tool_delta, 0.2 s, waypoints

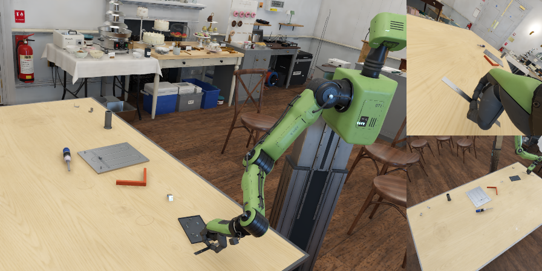R 148 830 962, -12 99 8, -71 -14 69, 0, tips 19 36 106, 20 54 108, 6 45 62, -10 43 55. Base. Camera 1657, 6 40 91, 99 -15 0

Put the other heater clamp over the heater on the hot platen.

R496517498498504481500t501507497i500493496m500500500r500500501 B500500500
